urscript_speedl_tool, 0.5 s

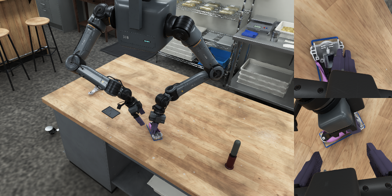R -12 956 1095, 50 87 0, 0 0 -100, 94. L 57 1035 1055, -25 90 -37, -96 -26 1, 4. Base. Camera 1077, 1 59 81, 100 -2 0

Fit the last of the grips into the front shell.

speedl(in_tool([0.000, 0.000, 0.000, 0.00, 0.00, 0.00]), a=5) # right
rq_move(0) # right
speedl(in_tool([-0.001, -0.001, 0.000, 0.00, 0.00, 0.00]), a=5) # left
rq_move(234) # left
set_base([0.000, 0.000, 0.000])
